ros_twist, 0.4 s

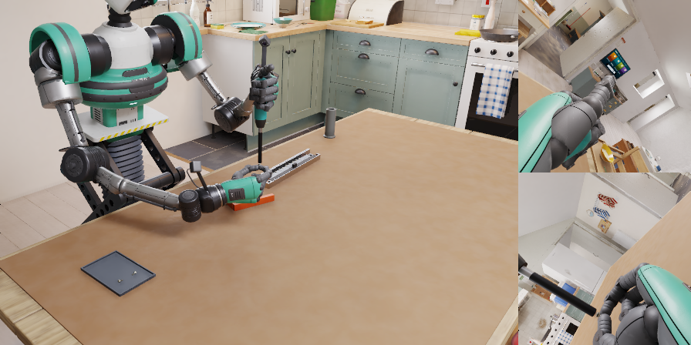R 560 50 149, -28 94 17, 96 28 4, 0, tips 18 40 106, 19 52 108, 7 45 63, -10 43 56, -22 41 51. L 560 -16 372, -1 -100 3, -100 1 -1, 0, tips 65 -96 79, 21 -45 80, 5 -43 81, -11 -36 77, -29 -50 77. Base. Camera 1334 -843 658, -60 69 -41, 75 66 1

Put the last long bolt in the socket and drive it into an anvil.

right_twist: {linear: {x: 0.001, y: 0.000, z: -0.003}, angular: {x: 0.00, y: 0.00, z: 0.00}}
right_gripper: {position: 0.000}
right_thumb: {thumb_x: 0.000, thumb_y: 0.000, thumb_z: 0.000}
right_index: {index_x: 0.000, index_y: 0.000, index_z: 0.000}
right_middle: {middle_x: 0.000, middle_y: 0.000, middle_z: 0.000}
right_ring: {ring_x: 0.000, ring_y: 0.000, ring_z: 0.000}
right_little: {little_x: 0.000, little_y: 0.000, little_z: 0.000}
left_twist: {linear: {x: 0.000, y: 0.000, z: 0.000}, angular: {x: 0.00, y: 0.00, z: 0.00}}
left_gripper: {position: 0.000}
left_thumb: {thumb_x: 0.000, thumb_y: 0.000, thumb_z: 0.000}
left_index: {index_x: 0.000, index_y: 0.000, index_z: 0.000}
left_middle: {middle_x: 0.000, middle_y: 0.000, middle_z: 0.000}
left_ring: {ring_x: 0.000, ring_y: 0.000, ring_z: 0.000}
left_little: {little_x: 0.000, little_y: 0.000, little_z: 0.000}
cmd_vel: {linear: {x: 0.000, y: 0.000}, angular: {z: 0.000}}
